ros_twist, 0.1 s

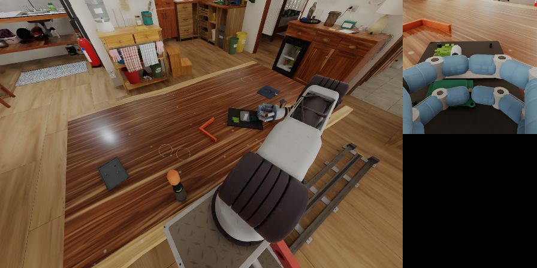R 617 -509 813, 69 71 -16, 72 -70 1, 0, tips 19 -7 130, 18 6 130, -18 9 131, -18 -9 131. Base. Head -34 50. Camera 277 147 1373, 53 -36 -77, -56 -83 0

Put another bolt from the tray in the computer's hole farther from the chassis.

twist: {linear: {x: -0.006, y: -0.008, z: -0.009}, angular: {x: 0.00, y: 0.00, z: 0.00}}
gripper: {position: 0.000}
thumb: {thumb_x: 0.000, thumb_y: 0.000, thumb_z: 0.000}
index: {index_x: 0.000, index_y: 0.000, index_z: 0.000}
middle: {middle_x: 0.000, middle_y: 0.000, middle_z: 0.000}
ring: {ring_x: 0.000, ring_y: 0.000, ring_z: 0.000}
cmd_vel: {linear: {x: 0.000, y: 0.000}, angular: {z: 0.00}}
head: {pan: 0.00, tilt: 0.00}
